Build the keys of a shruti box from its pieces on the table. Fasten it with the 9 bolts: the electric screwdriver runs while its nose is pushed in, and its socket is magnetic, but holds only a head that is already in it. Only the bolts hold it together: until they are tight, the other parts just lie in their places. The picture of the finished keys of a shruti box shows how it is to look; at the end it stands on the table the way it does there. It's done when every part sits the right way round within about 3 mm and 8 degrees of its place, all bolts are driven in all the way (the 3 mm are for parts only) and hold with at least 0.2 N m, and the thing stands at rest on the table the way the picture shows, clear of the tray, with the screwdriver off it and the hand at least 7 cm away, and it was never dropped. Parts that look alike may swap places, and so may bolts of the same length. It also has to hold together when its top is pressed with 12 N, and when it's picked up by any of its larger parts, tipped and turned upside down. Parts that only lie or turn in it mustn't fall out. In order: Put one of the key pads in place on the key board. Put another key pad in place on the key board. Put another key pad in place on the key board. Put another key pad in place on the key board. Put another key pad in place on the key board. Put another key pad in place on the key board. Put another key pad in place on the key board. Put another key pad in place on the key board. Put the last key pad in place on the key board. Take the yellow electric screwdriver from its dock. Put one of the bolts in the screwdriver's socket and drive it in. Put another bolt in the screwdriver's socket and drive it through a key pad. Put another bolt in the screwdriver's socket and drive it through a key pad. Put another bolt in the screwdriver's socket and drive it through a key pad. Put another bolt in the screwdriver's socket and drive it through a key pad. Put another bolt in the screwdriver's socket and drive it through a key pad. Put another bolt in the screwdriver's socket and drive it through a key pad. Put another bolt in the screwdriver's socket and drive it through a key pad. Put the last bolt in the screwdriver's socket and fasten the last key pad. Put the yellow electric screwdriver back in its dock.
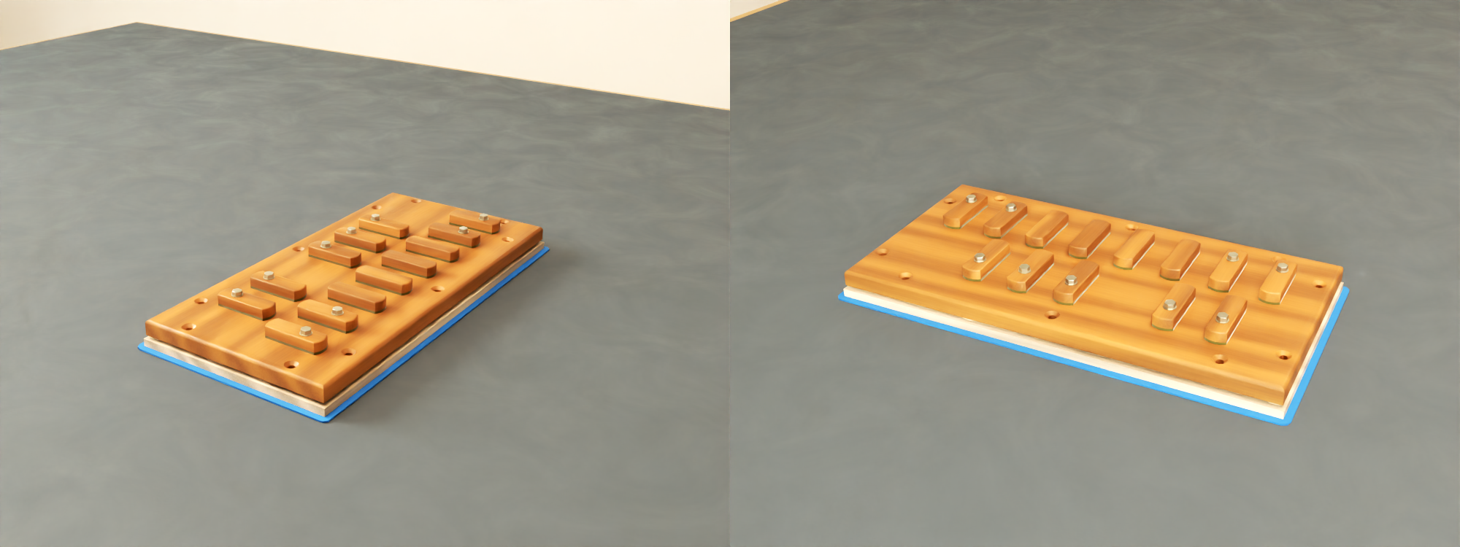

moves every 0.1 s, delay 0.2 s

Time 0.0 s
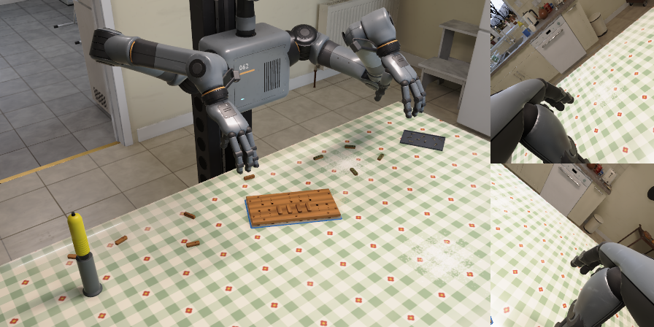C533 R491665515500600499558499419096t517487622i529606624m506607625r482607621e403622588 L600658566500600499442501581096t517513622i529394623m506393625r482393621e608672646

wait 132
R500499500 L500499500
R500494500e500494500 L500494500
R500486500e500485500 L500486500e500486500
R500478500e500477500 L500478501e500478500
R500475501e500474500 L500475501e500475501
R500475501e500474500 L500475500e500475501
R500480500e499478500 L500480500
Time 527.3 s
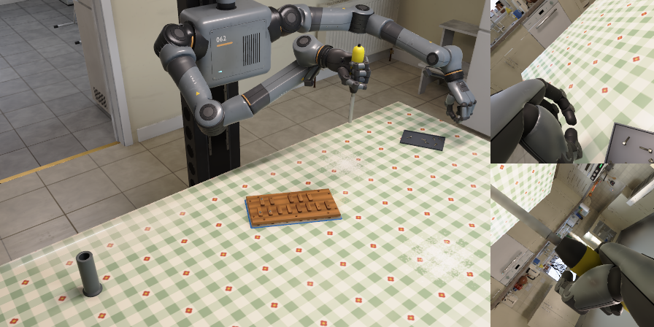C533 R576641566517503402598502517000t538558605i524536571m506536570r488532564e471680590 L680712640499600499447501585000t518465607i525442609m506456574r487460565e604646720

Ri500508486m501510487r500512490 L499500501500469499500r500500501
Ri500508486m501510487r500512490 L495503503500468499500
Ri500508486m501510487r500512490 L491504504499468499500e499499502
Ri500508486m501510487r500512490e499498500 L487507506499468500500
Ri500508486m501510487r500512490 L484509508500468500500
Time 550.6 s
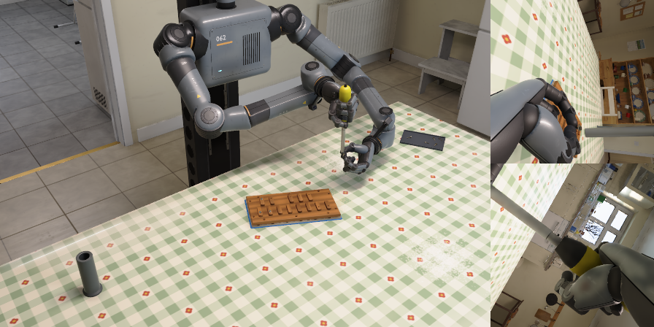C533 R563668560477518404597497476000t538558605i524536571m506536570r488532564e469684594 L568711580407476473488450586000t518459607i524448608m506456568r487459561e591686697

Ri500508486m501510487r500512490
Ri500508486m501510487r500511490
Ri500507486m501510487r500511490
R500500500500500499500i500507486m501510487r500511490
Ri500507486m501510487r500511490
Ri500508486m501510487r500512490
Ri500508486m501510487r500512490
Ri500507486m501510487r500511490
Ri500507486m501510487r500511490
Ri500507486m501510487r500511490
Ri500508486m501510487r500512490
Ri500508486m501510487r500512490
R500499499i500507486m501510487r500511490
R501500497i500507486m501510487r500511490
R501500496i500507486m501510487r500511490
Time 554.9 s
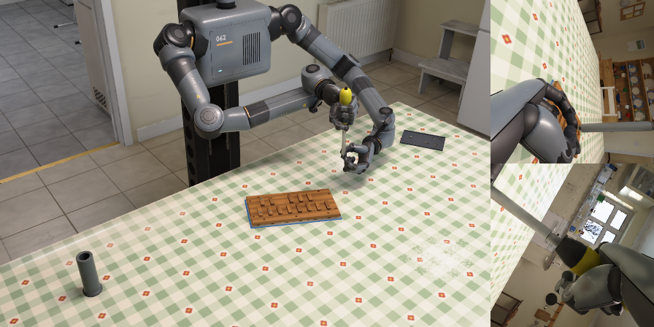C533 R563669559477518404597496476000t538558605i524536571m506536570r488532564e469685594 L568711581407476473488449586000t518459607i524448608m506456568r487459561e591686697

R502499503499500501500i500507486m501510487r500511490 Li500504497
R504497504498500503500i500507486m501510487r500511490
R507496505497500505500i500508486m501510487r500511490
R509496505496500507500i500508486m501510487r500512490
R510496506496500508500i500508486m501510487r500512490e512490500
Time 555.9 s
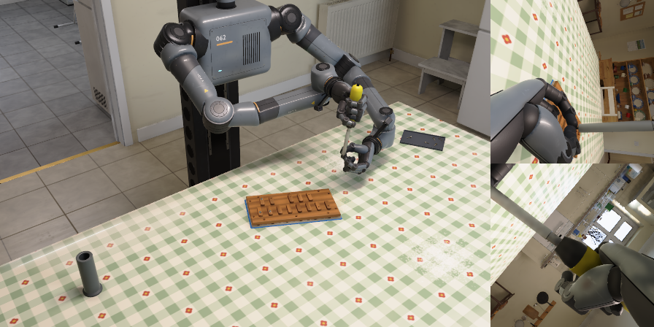C533 R571667564475503403596511476000t538558605i524536571m506536570r488532564e478679595 L568711581407476473488450586000t518459607i524448608m506456568r487459561e590686697

R505499503i500508486m501510487r500511490
R501499501i500507486m501510487r500511490
Ri500507486m501510487r500511490
Ri500508486m501510487r500512490
Ri500508486m501510487r500512490
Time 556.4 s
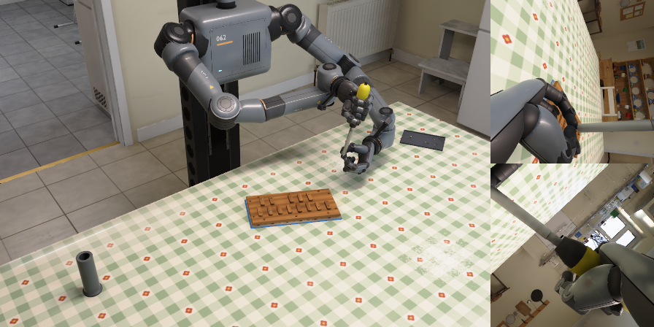C533 R574667566475496403595518475000t538558605i524536571m506536570r488532564e480678596 L568711581407476473488450586000t517459607i524448608m506456568r487459561e590686697

Ri500508486m501510487r500511490
R502499502500500501500i500507486m501510487r500511490
R504499503499500503500i500507486m501510487r500511490
Ri500507486m501510487r500512490
Ri500508486m501510487r500512490
R499499500500500500500i500508486m501510487r500512490
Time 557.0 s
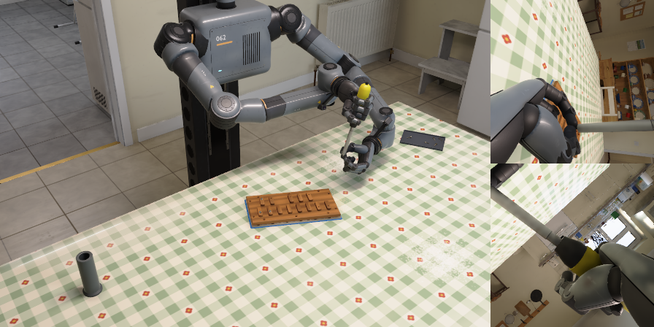C533 R575667566475494403595520475000t538558605i524536571m506536570r488532564e482677597 L568711580407476473488450586000t517459607i524448608m506456568r487459561e590686697

R499498500i500507486m501510487r500511490
R499497501i500507486m501510487r500511490
Ri500507486m501510487r500512490
R500498500i500508486m501510487r500512490
Ri500507486m501510487r500512490
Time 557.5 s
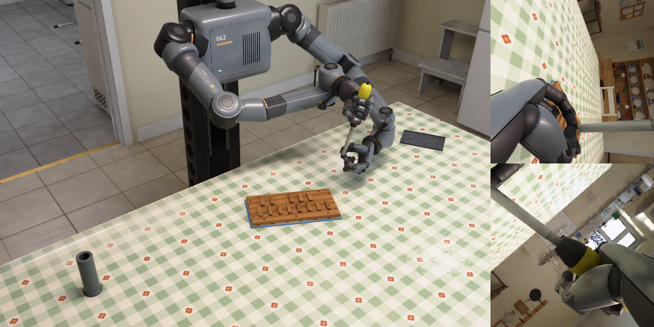C533 R575666566475494403595520475000t538558605i524536571m506536570r488532564e482677597 L568711580407476473488450586000t518459607i524448608m506456568r487459561e591686697

Ri500507486m501510487r500511490
Ri500507486m501510487r500511490
Ri500508486m501510487r500512490
Ri500508486m501510487r500512490
Ri500508486m501510487r500512490 Lt501497499
Ri500507486m501510487r500511490
Ri500507486m501510487r500511490
Ri500507486m501510487r500511490
Ri500508486m501510487r500512490
Ri500508486m501510487r500512490
Ri500508486m501510487r500512490 Li500503498
Ri500507486m501510487r500511490
Ri500507486m501510487r500511490 Lt501498499
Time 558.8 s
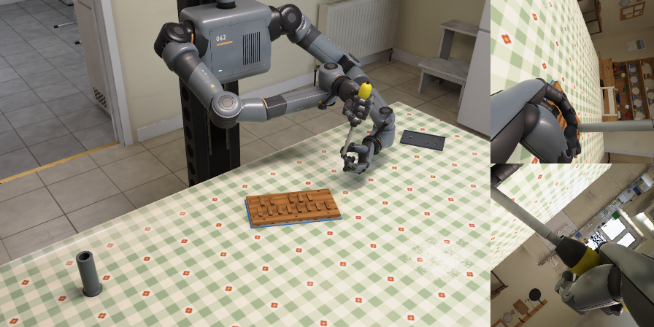C533 R575666566475493403595520475000t538558605i524536571m506536570r488532564e482677597 L568711580407476473488450586000t518459607i524448608m506456568r487459561e591686697

Ri500507486m501510487r500511490 Lt500499499i500501499
R499499500i500508486m501510487r500512490 Lt500501500i500499500
Ri500508486m501510487r500512490
Ri500508486m501510487r500512490 Lt500502500i500498500
Ri500507486m501510487r500511490 Lt500503500i500497500
Ri500507486m501510487r500511490 Lt500505500i500496500
Ri500507486m501510487r500512490 Lt500505500i501494500m500500503r500501503
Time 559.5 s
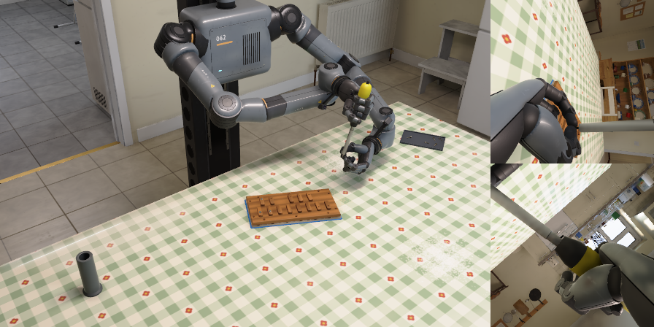C533 R575666566475494403595520475000t538558605i524536571m506536570r488532564e482677597 L568711581407476473488449586000t518460607i525447608m506456568r487459561e590686697

Ri500508486m501510487r500512490 Li501496500m500500505r500501504
Ri500508486m501510487r500512490 Lm500500505r500501504
Ri500508486m501510487r500511490 Li500500501m500500504r500500503
Ri500507486m501510487r500511490
R500497501i500507486m501510487r500511490
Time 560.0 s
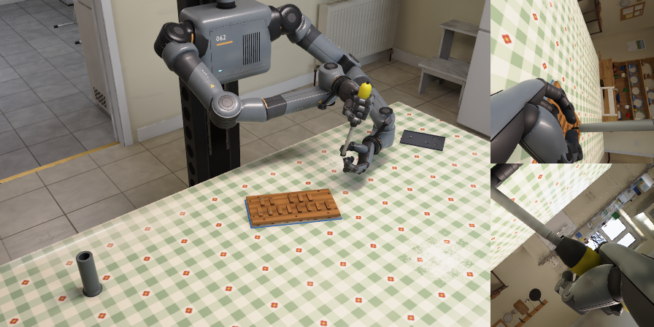C533 R575666566475494403595521475000t538558605i524536571m506536570r488532564e482677597 L568711581407476473488450586001t518466607i525441608m506456573r487460565e590686697

R501493501i500508486m501510487r500512490 Lr500500501
R501490501i500508486m501510487r500512490
R498487499i500508486m501510487r500511490 L505500505
R492485496501499499500i500507486m501510487r500511490 L513500511
R479489491501497497500i500507486m501510487r500511490 L520498518
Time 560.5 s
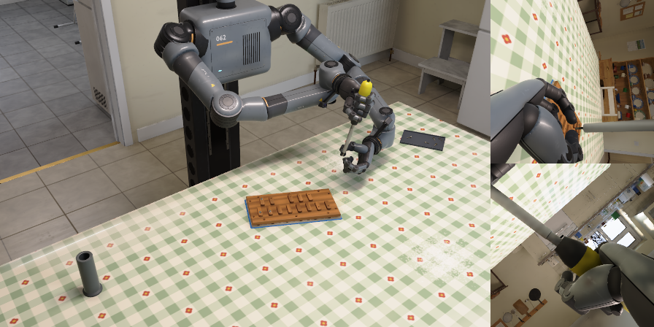C533 R575664566475493403595521475000t538558605i524536571m506536570r488532564e482676597 L569711581407476473488450586001t518466607i525441609m506456575r487460567e591686698

R464496486502496496500i500508486m501510487r500512490 L523495522e506492515
R455501482502496496500i500508486m501510487r500512490e452513479 L523494520501503495500
R453503482501496495500i500508486m501510487r500512490 L522493515503507488500
R454504482501496495500i500507486m501510487r500511490 L512496503504511482500
R455503481502496495500i500507486m501510487r500511490 L498499490503514477500
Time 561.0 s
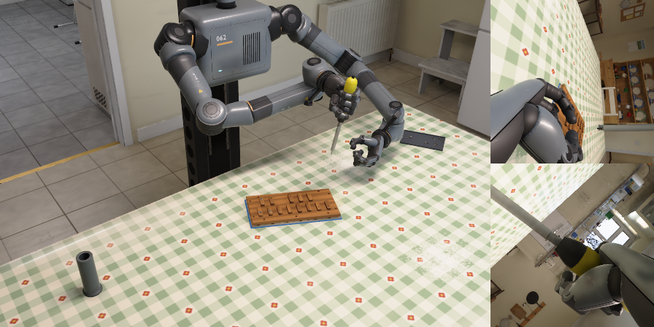C533 R560661560482496402597516481000t538558605i524536571m506536570r488532564e462681588 L580710590405481475488449585001t518466607i525441609m506456575r487460567e595680703

R455502481502497496500i500507486m501510487r500511490 L488501481502515475500
R454502481501497496500i500508486m501510487r500512490e443501496 L485502479502515474500
R454502483501496495500i500508486m501510487r500512490 L484503479500514473500
R454502483501496495500i500508486m501510487r500512490 L484502480498514473500
R457506483501496496500i500507486m501510487r500511490 L483502480497515473500
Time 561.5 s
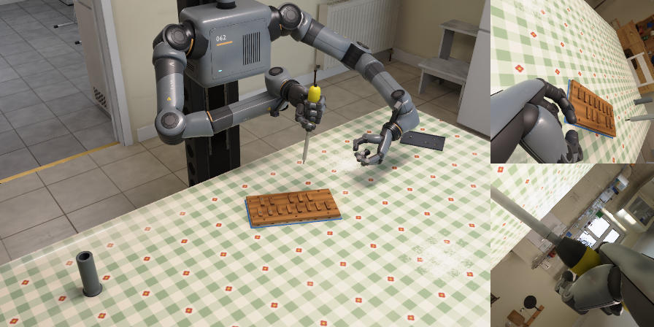C533 R535663550489500401599508489000t538558605i524536571m506536570r488532564e431683585 L578712584403524501488450586001t518466607i525441609m506456575r487460567e599671688

R460512484501496496500i500507486m501510487r500511490 L482502479496515474500
R469519488501497497500i500507486m501510487r500512490e456492514 L482503479494514474500
R480525493501499498500i500508486m501510487r500512490 L481503480493514475500e497487477
R491527496i500508486m501510487r500512490 L481503481491515475500
R497525498i500508486m501510487r500512490 L481504481489515476500
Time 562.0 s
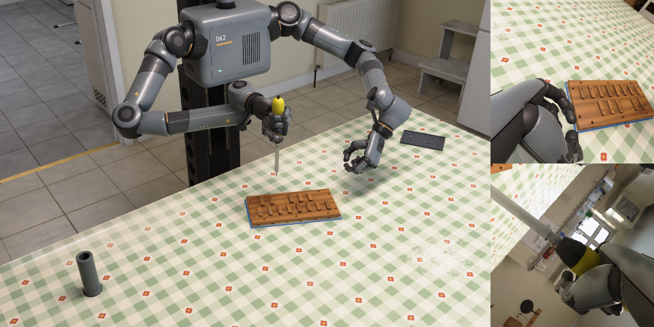C533 R515669542497501400600501497000t538558605i524536571m506536570r488532564e405680592 L571715574429568520491463592001t518466607i525441609m506456575r487460567e597664674

R500524500i500507486m501510487r500512490 L481505482488515476500
R500523501i500507486m501510487r500512490 L481504482487514477500
R500516501i500507486m501510487r500512490 L481504482486514478500
R500506500i500508486m501510487r500512490 L481506483485515479500
Ri500508486m501510487r500512490 L483505485486513482500
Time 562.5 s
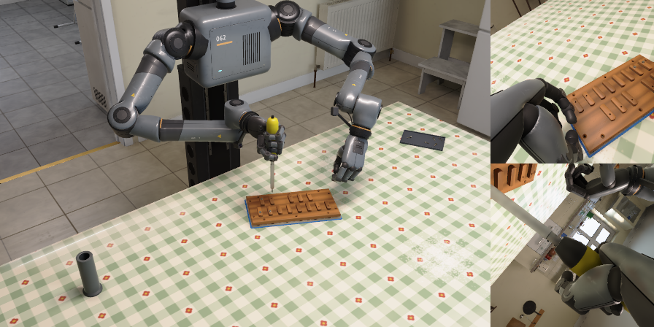C533 R514683541496501400600500496000t538558605i524536571m506536570r488532564e404684596 L563718563471594516506485599001t518466607i525441609m506456575r487460567e594662665

Ri500508486m501510487r500512490 L487504489487510485500
Ri500507486m501510487r500512490 L492502494491507491500
R500499501i500507486m501510487r500512490 L496502498
Ri500507486m501510487r500512490
Ri500508486m501510487r500512490
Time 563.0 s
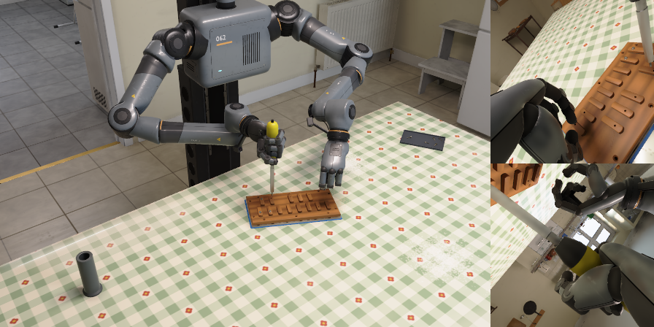C533 R514684541496501400600500496000t538558605i524536571m506536570r488532564e404684596 L557720556499600499523502597001t518466607i525441609m506456575r487460567e592664663

Ri500508486m501510487r500512490
Ri500508486m501510487r500512490
Ri500507486m501510487r500512490
Ri500507486m501510487r500512490
Ri500508486m501510487r500512490
Ri500508486m501510487r500512490
Ri500508486m501510487r500512490
Ri500507486m501510487r500512490
Ri500507486m501510487r500512490
Ri500508486m501510487r500512490
Ri500508486m501510487r500512490
Ri500508486m501510487r500512490
Ri500508486m501510487r500512490
Ri500508486m501510487r500512490
Ri500508486m501510487r500512490
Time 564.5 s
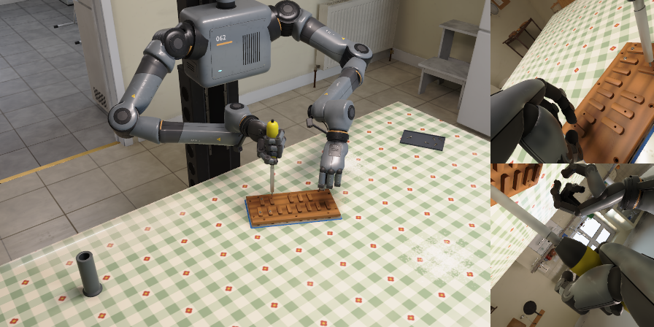C533 R514684541496501400600500496000t538558605i524537571m506536570r488532564e404684596 L557720555499600499523502597001t518466607i525441609m506456575r487460567e592664663

Ri500508486m501510488r500512490
Ri500508486m501510488r500512490
Ri500508486m501510488r500512490
Ri500508486m501510488r500512490
R500500501i500507486m501510487r500512490
R499502501i500507486m501510487r500512490
R499504502i500508486m501510488r500512490
R499505502i500508486m501510488r500512490
R499505501i500508486m501510488r500512490
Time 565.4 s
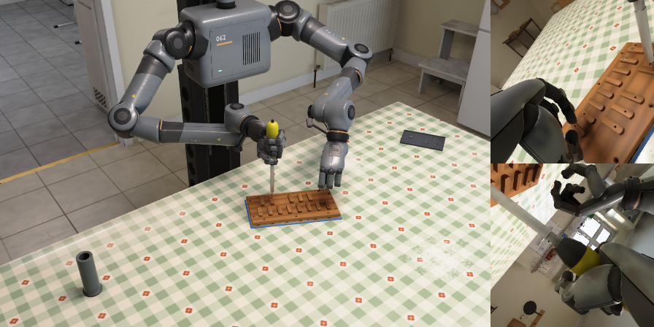C533 R514685541496501400600500496000t538558605i524536571m506536570r488532564e404685597 L557720555499600499523502597001t518466607i525441609m506456575r487460567e592664663

R499504500i500508486m501510488r500512490
Ri500508486m501510488r500512490
R500500501i500508486m501510488r500512490
R499500501i500508486m501510488r500512490
Ri500508486m501510488r500512490
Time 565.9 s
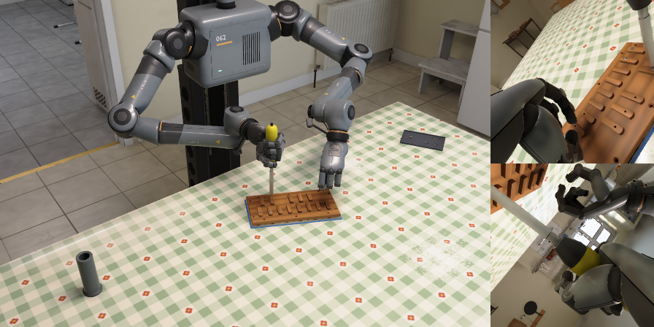C533 R513687542496501400600500496000t538558605i524537571m506536570r488532564e404685597 L557720555499600499523502597001t518466607i525441609m506456575r487460567e592664663

R499500500i500508486m501510487r500512490
Ri500508486m501510487r500512490
R499500499i500508486m501510488r500512490
R500500500i500508486m501510488r500512490
Ri500507486m501510488r500512490
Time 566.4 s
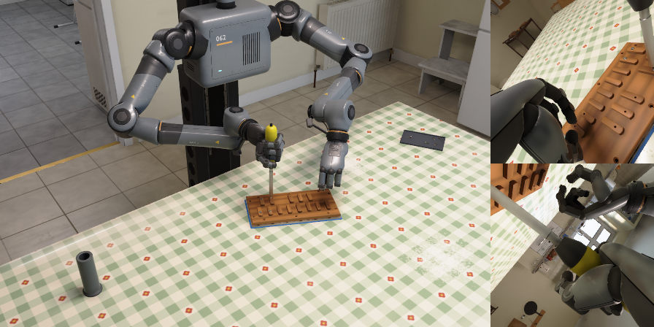C533 R513687542496502400600500496000t538558605i524537571m506536570r488532564e403685598 L557720555499600499523502597001t518466607i525441609m506456575r487460567e592664663

Ri500507486m501510488r500512490
R500501500i500508486m501510488r500512490
Ri500508486m501510488r500512490
R500502500i500508486m501510488r500512490
R500502500i500508486m501510488r500512490
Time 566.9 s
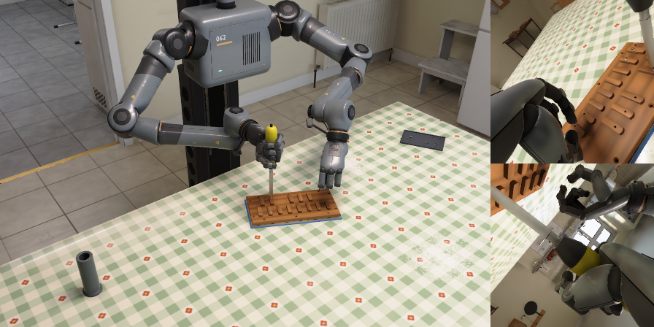C533 R513688541496502400600500496000t538558605i524537571m506536570r488532564e404685598 L557720555499600499523502597001t518466607i525441609m506456575r487460567e592664663

R500502500i500508486m501510488r500512490
R500501500i500508486m501510488r500512490
R500501500i500508486m501510488r500512490
Ri500508486m501510488r500512490
Ri500508486m501510487r500512490
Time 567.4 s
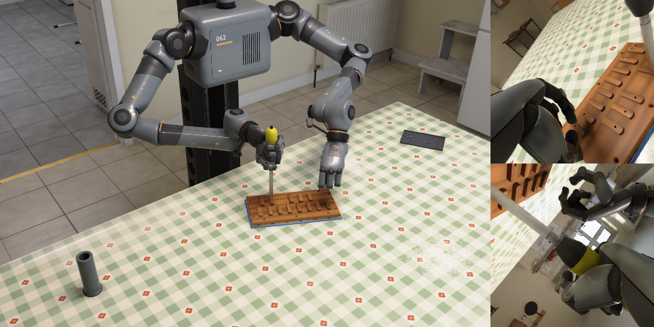C533 R513689541496502400600500496000t538558605i524537571m506536570r488532564e404686598 L557720555499600499523502597001t518466607i525441609m506456575r487460567e592664663

Ri500508486m501510487r500512490
Ri500508486m501510488r500512490
Ri500508486m501510488r500512490
Ri500508486m501510488r500512490
Ri500508486m501510488r500512490
Ri500508486m501510488r500512490
Ri500508486m501510488r500512490
Ri500508486m501510488r500512490
Ri500508486m501510488r500512490
Ri500508486m501510488r500512490
Ri500508486m501510488r500512490
Ri500508486m501510488r500512490
Ri500508486m501510488r500512490
R500501500i500508486m501510487r500512490
R500503500i500508486m501510487r500512490
R500505500i500508486m501510488r500512490
R500506500i500508486m501510488r500512490
Ri500508486m501510488r500512490
Ri500508486m501510488r500512490
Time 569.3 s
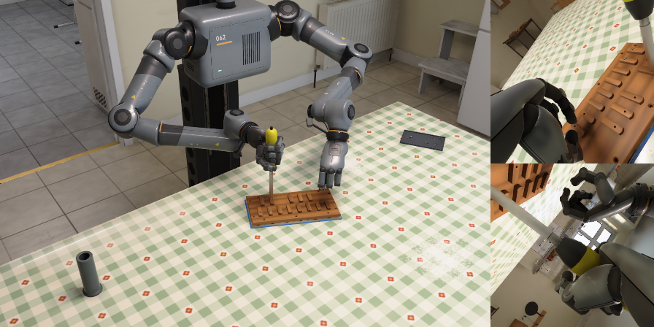C533 R513690541496502400600500496000t538558605i524537571m506536570r488532564e404686598 L557720556499600499523502597001t518466607i525441609m506456575r487460567e592664663

R500504500i500508486m501510488r500512490
Ri500508486m501510488r500512490
R500505500i500508486m501510488r500512490
Ri500508486m501510488r500512490
Ri500508486m501510488r500512490
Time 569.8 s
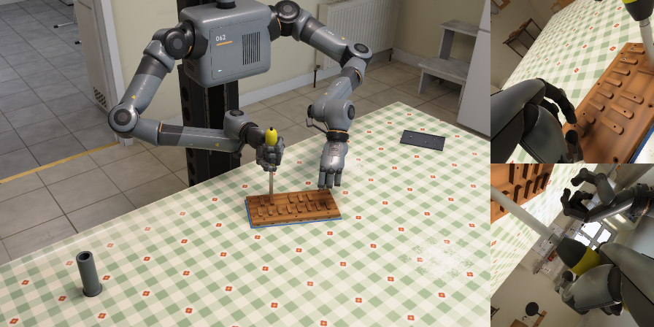C533 R513690541496502400600500496000t538558605i524537571m506536570r488532564e404686598 L557720556499600499523502597001t518466607i525441609m506456575r487460567e592664663

Ri500508486m501510487r500512490
R500505501i500508486m501510487r500512490
Ri500508486m501510488r500512490
Ri500508486m501510488r500512490
Ri500508486m501510488r500512490
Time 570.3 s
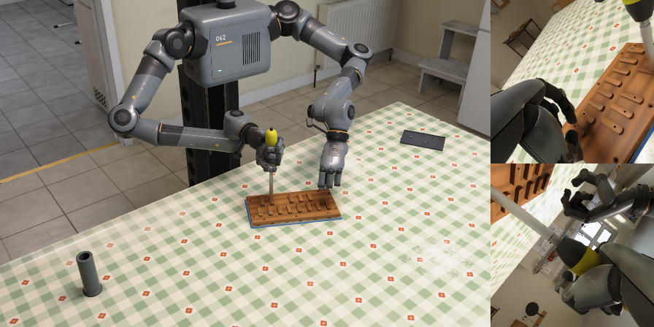C533 R513690541496502400600500496000t538558605i524537571m506536570r488532564e404686599 L557720556499600499523502597001t518466607i525441609m506456575r487460567e592664663

Ri500508486m501510487r500512490
R500505500i500508486m501510487r500512490
Ri500508486m501510488r500512490
Ri500508486m501510488r500512490
Ri500508486m501510488r500512490
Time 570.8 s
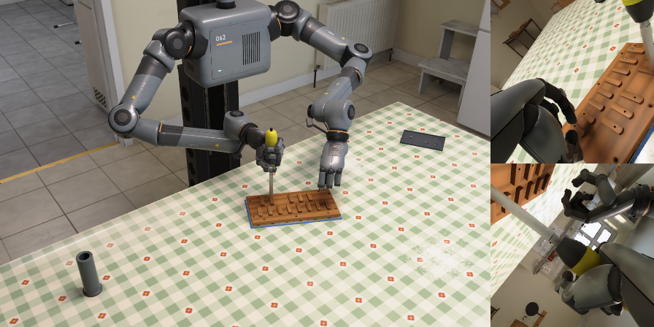C533 R513691541496503400600500496000t538558605i524537571m506536570r488532564e404686599 L557720556499600499523502597001t518466607i525441609m506456575r487460567e592664663

R500505501i500508486m501510488r500512490
Ri500508486m501510488r500512490
Ri500508486m501510487r500512490
R500505500i500508486m501510487r500512490
Ri500508486m501510487r500512490
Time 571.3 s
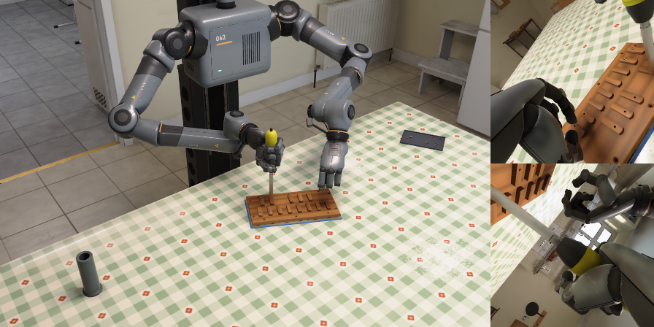C533 R513691541496502400600500496000t538558605i524537571m506536570r488532564e404686599 L557720556499600499523502597001t518466607i525441609m506456575r487460567e592664663

Ri500508486m501510488r500512490
Ri500508486m501510488r500512490
R500505501i500508486m501510488r500512490
Ri500508486m501510488r500512490
Ri500508486m501510488r500512490
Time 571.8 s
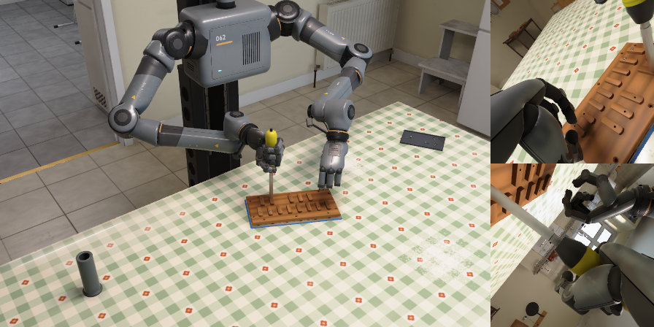C533 R513691541496502400600500496000t538558605i524537571m506536570r488532564e404686599 L557720556499600499523502597001t518466607i525441609m506456575r487460567e592664663

R501505500i500508486m501510487r500512490
Ri500508486m501510487r500512490
R500505500i500508486m501510488r500512490
Ri500508486m501510488r500512490
R500505501i500508486m501510488r500512490
